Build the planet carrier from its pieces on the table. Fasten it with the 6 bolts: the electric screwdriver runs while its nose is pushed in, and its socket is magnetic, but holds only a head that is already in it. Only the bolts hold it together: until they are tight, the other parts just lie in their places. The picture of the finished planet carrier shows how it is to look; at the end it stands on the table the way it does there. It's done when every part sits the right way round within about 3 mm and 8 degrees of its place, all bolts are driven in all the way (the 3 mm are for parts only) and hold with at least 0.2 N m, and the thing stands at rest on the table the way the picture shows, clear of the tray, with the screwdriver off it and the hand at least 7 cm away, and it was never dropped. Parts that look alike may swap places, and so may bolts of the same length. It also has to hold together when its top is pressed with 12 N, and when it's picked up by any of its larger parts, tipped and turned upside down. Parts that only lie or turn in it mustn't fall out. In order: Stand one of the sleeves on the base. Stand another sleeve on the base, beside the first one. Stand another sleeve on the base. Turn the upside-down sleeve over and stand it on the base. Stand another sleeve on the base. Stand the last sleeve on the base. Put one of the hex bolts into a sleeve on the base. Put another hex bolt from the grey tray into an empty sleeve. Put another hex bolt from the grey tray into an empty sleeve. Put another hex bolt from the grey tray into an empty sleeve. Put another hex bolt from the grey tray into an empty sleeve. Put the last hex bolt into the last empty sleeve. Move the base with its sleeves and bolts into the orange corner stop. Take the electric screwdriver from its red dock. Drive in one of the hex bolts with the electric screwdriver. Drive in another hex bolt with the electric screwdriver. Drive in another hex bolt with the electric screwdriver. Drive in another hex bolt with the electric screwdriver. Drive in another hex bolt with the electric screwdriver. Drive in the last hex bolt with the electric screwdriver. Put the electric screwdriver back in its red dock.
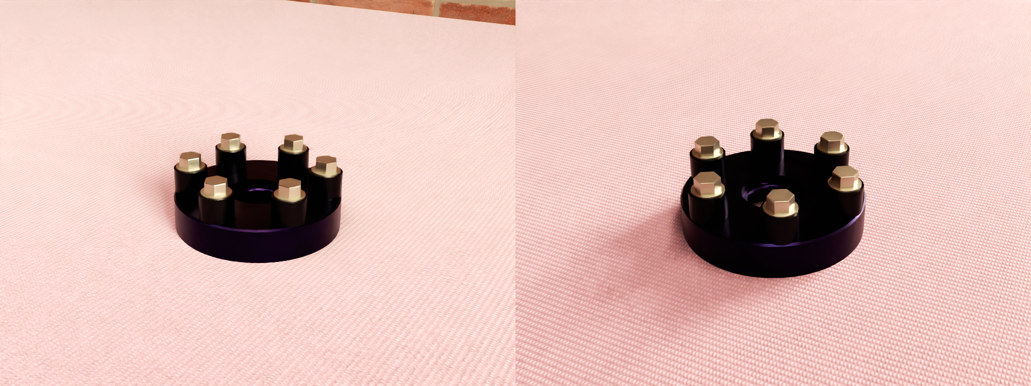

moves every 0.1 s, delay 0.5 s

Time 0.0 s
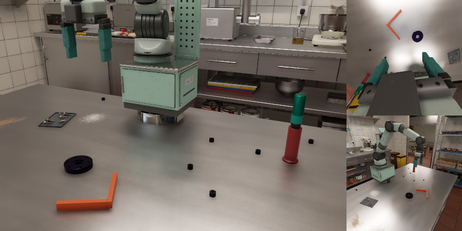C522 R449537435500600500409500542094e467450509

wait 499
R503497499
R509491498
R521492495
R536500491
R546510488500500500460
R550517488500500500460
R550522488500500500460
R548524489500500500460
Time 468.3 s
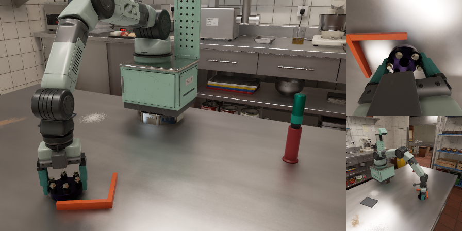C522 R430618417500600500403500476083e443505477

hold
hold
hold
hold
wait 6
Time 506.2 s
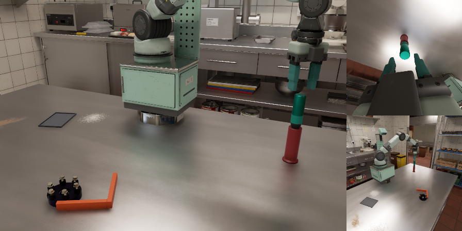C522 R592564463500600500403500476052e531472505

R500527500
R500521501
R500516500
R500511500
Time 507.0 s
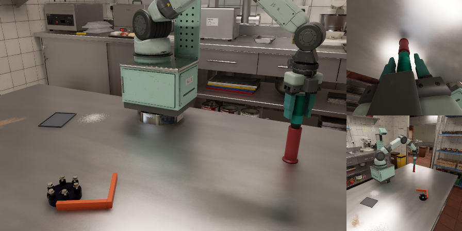C522 R592585462500600500403500476052e535482500

hold
R500502500
R500503500500500500460
R499503500500500500460
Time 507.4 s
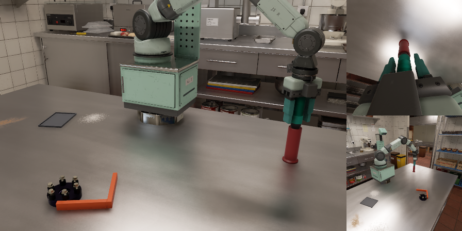C522 R592588462500600500403500476052e536484500

R499503500500500500460
R499503500500500500460
R499503500501500500467
hold
R499503500500500501500
hold
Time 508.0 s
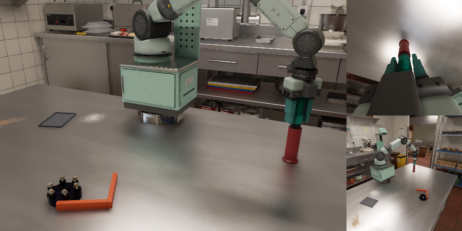C522 R592589462500600500403500476035e536484500

hold
hold
hold
hold
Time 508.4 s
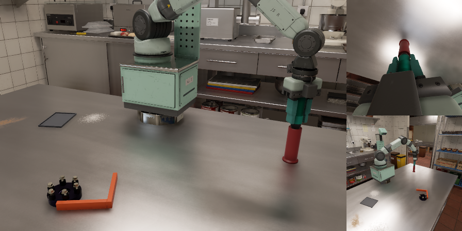C522 R592588462500600501403501476033e536485499

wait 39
R499498500
R499487500
R499471500
R500455500
R500447500
R500444500
R495449498
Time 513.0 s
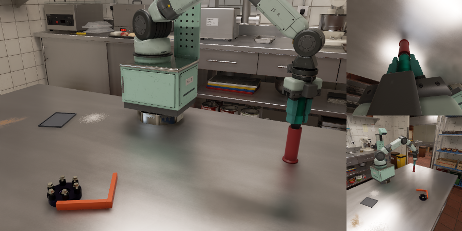C522 R592588462500600500403500476033e536485500

R482461494500501500500
R468470490
R456479487500501500500
R450484485501501500500
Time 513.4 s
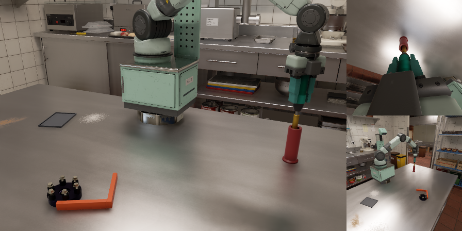C522 R592569462499600500403500476033e532476503

R447487484
R446489484500501500500
R447492485
R447494485500501501500
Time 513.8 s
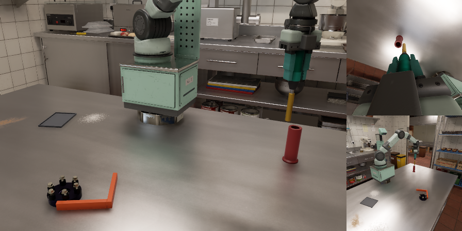C522 R583554459500600500403500477033e525467506

R446495484
R446496485
R446498485500501500500
R447499485
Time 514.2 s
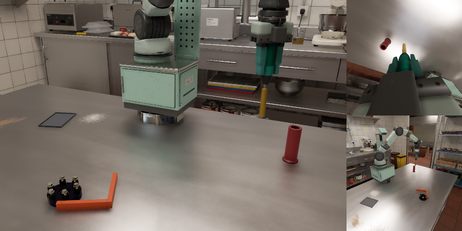C522 R561549452500600501402501478033e511458506

R448499485
R447499485
R446501485e475500495
R447502485500501500500
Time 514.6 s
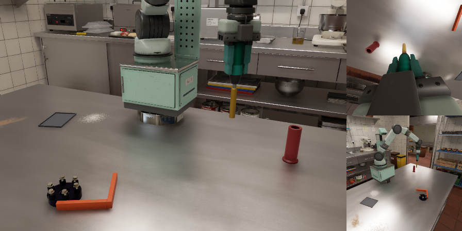C522 R538548446500600501402500479033e499453507

R445503485
R446503485
R447504485
R448505485500501501500
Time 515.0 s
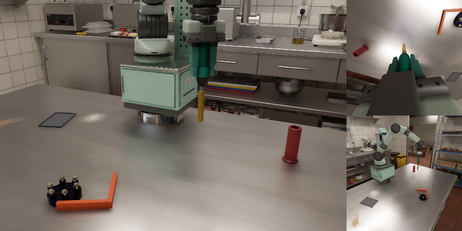C522 R516548440500600501402500480033e489451507

R447506485
R447507485500501500500
R448509485
R447510485
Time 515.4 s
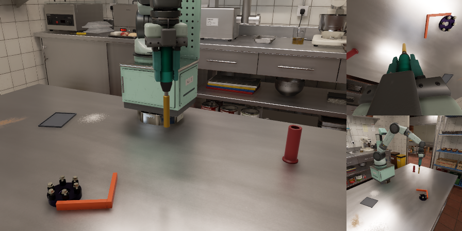C522 R493550433501600501402501481033e479452504

R447512485
R448513485500501501500
R449515485
R449516485500501500500
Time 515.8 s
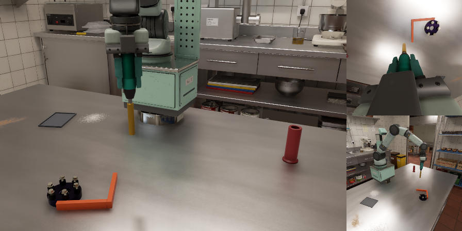C522 R471553427500600501402501482033e470456500

R449520485
R453523486500501500500
R462526489
R472526492499501501500
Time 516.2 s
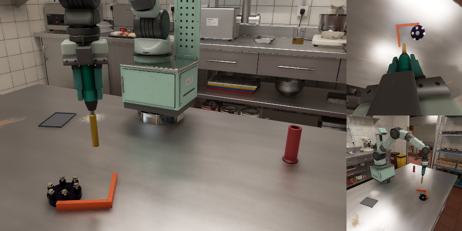C522 R449558420500600501402500483033e460464494

R484525496
R493518498
R498510499
hold
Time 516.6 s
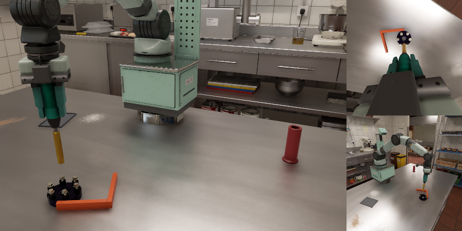C522 R428567414501600502401501484033e449477487

hold
hold
hold
hold
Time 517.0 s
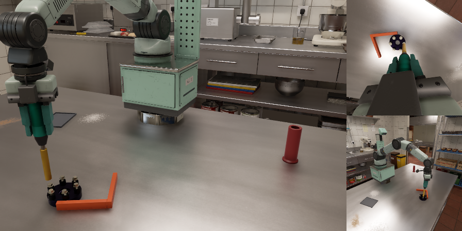C522 R422577412500600501401500484033e445485484

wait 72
R500500501
R500502501
R500503501
R501503501
R501503501
R501504500
R500503500
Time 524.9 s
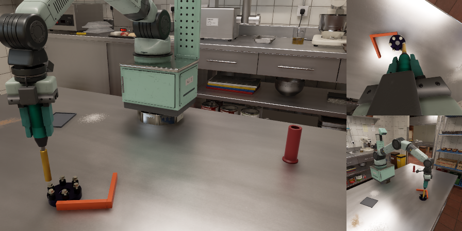C522 R422577412500600501401500484033e445486483

R500502500
R500501501
R501501501
R500501501
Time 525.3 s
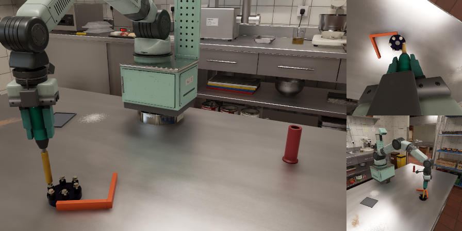C522 R422578413500600501401500485033e445486483

R500501502
R500502503
R500502503
R500502502
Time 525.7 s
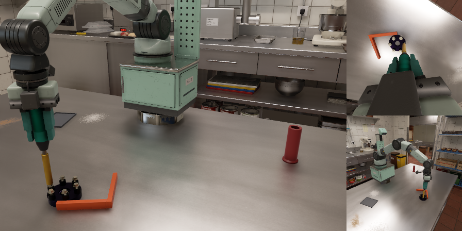C522 R422580413500600501401500484033e445486483

R500501501
R500502501
R500503501
hold
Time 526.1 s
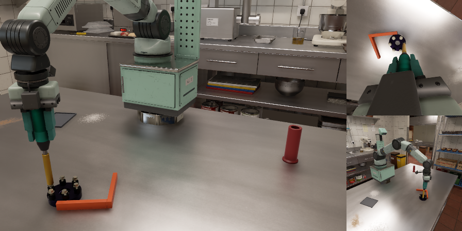C522 R422580414500600501401500484033e445486483

R500503500
hold
hold
hold
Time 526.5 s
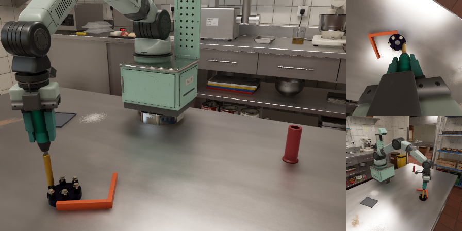C522 R422581414500600500401500484033e445486484

R500503501
hold
hold
hold
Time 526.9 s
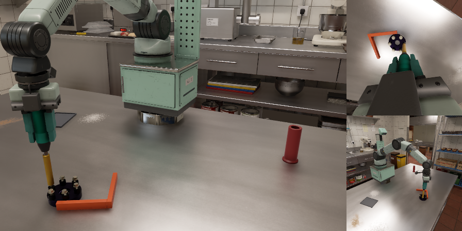C522 R422581414500600500401500484033e445486483

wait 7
R500504500
hold
R500504500
R500504500500500500500
hold
hold
hold
R500504501
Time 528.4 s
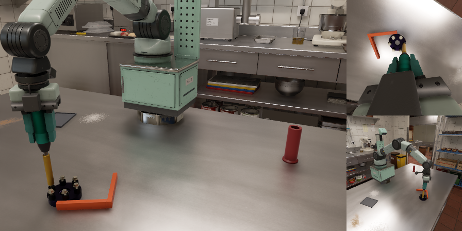C522 R422581414500600501401500484033e445486483

hold
hold
hold
hold
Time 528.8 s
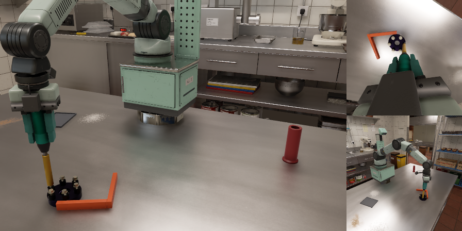C522 R422581414500600501401500484033e445486483

hold
hold
hold
hold
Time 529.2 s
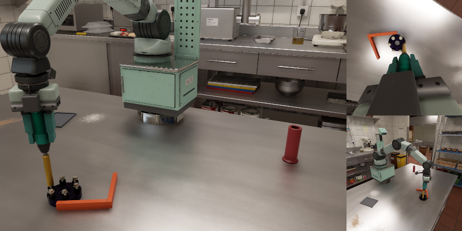C522 R422582414500600501401500484033e444486483

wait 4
R500504501
hold
hold
hold
R500504501
hold
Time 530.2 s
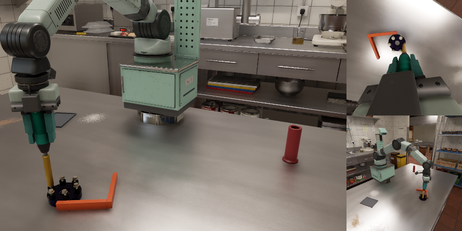C522 R422582414500600501401500484033e444486483

hold
hold
hold
hold
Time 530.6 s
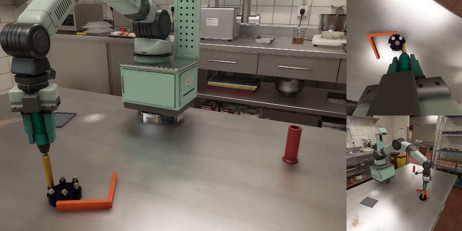C522 R422582414500600501401500484033e444487483

hold
hold
hold
hold
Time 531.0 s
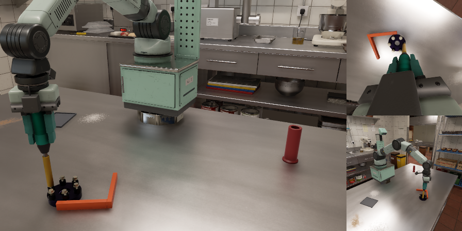C522 R422582414500600501401500484033e444487483

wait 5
R501504501
hold
hold
R500504501
hold
hold
hold
hold
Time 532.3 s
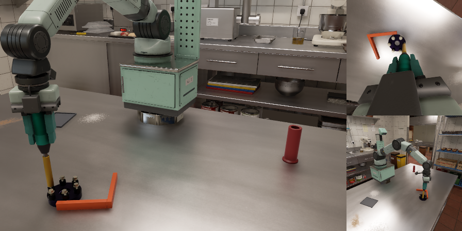C522 R422582414500600501401500484033e445487483

hold
hold
hold
hold
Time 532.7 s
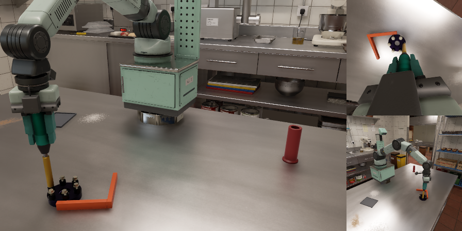C522 R422582414500600501401500484033e444487483

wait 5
R500504501
R500505501
hold
R500506501
R500507501
R501507502
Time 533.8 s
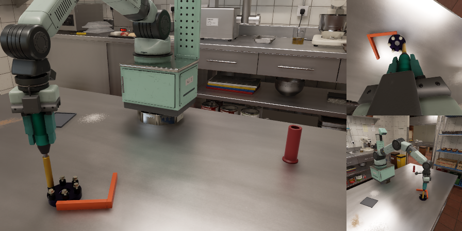C522 R422582414500600501401500484033e444487483

R501508502
R501509503
R501510503
hold
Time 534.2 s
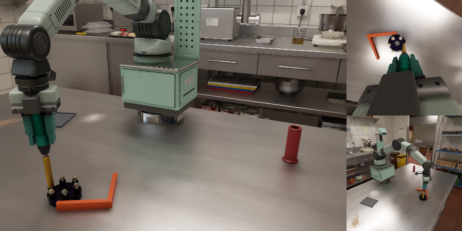C522 R422583414500600501401500484033e444487483

R501510502
R501510502
hold
hold
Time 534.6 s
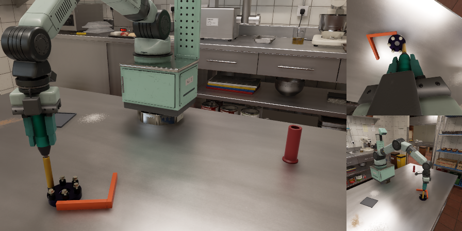C522 R422583414500600500401500484033e444487483

hold
hold
hold
hold
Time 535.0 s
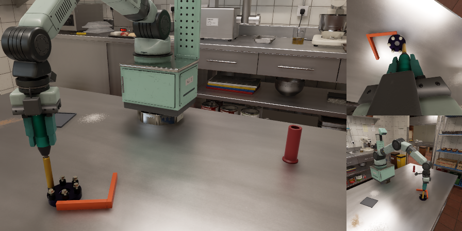C522 R422584414500600500401500484033e444487483

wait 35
R501506501
R500503500
R500499499
R500495499
R500493499
R500490500
R501487501
R503489504
